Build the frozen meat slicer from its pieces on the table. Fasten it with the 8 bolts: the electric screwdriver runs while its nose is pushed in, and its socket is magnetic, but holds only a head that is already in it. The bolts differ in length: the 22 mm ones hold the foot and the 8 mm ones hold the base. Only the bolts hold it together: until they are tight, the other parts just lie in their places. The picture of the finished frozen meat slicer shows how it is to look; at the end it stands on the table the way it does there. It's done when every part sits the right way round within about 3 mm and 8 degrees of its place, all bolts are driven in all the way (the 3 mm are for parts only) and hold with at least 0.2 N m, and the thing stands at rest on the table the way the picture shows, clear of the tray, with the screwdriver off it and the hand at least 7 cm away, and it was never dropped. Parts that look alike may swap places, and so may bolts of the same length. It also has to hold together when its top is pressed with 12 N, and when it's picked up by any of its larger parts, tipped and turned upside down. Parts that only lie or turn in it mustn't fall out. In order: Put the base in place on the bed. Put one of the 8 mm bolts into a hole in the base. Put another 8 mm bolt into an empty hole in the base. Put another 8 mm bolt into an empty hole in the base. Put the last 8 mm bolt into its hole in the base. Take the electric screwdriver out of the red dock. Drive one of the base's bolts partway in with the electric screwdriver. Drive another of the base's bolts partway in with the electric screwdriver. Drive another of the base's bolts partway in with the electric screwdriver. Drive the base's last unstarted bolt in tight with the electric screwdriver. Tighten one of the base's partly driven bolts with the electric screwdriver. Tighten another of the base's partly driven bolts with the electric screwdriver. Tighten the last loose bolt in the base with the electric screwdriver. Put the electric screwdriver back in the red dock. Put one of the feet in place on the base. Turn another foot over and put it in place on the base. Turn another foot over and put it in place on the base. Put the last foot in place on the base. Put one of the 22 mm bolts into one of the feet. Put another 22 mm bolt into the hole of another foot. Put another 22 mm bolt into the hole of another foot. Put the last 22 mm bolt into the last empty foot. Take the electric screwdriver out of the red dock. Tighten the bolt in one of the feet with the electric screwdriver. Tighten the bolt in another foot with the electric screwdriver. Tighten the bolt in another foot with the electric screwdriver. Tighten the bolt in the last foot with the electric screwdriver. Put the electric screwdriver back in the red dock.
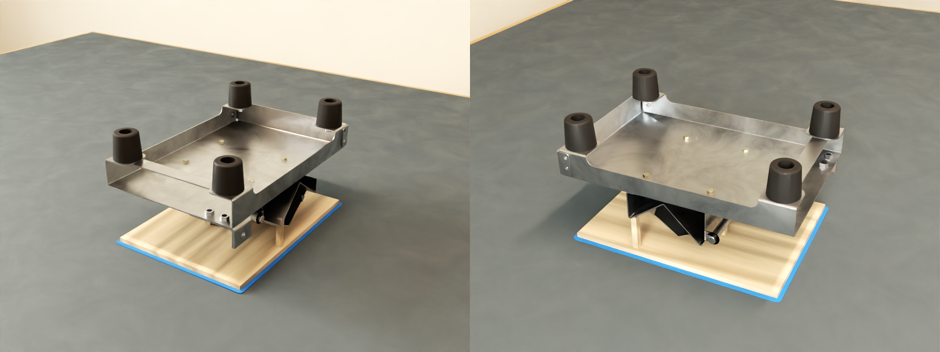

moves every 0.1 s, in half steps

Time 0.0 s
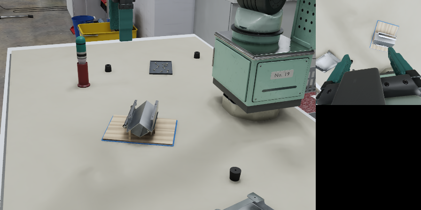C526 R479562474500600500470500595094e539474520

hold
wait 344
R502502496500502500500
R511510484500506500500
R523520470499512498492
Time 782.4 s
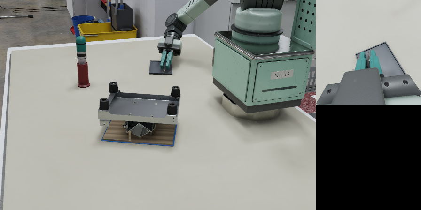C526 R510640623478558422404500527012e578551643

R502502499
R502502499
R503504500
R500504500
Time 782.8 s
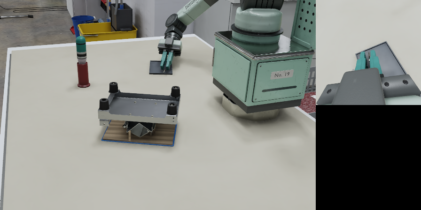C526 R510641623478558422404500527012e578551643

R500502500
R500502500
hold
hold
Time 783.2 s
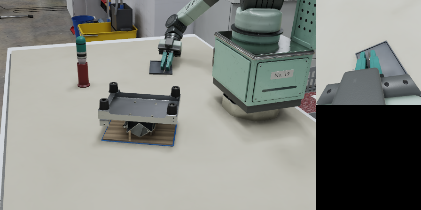C526 R511641623478558422404500527012e578552643

hold
hold
Re494496499
hold
hold
hold
R500500500
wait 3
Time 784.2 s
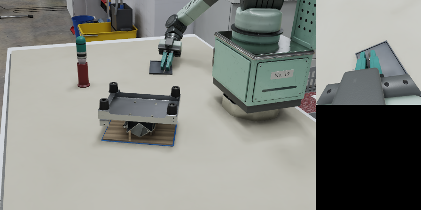C526 R511641623478558422404500527012e577551643

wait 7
R497502500
hold
hold
hold
hold
Re494496499
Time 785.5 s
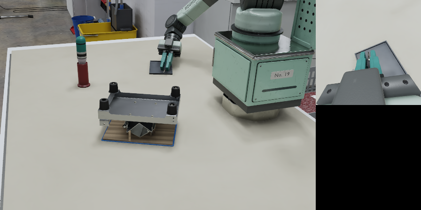C526 R510641622478558422404500527012e577551643

hold
hold
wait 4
R500500500500502500488
hold
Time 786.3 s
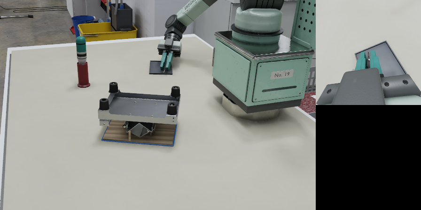C526 R510641622477558422404500528012e577551643

hold
hold
hold
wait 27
R500494500
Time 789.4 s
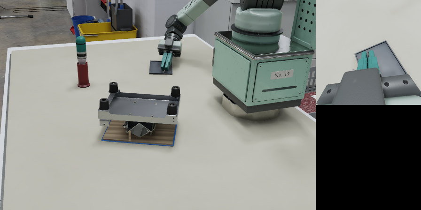C526 R510641622477558422404500528006e577551643

R500478500
R498460497
R484450482506504498500
R469446466514508495500
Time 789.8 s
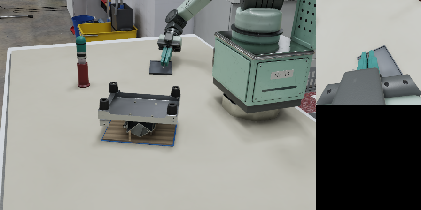C526 R509634621476559423404500529006e578544643

R456450448520510493500
R449460436524514492500
R448466427526516491500
R450468423526516491500
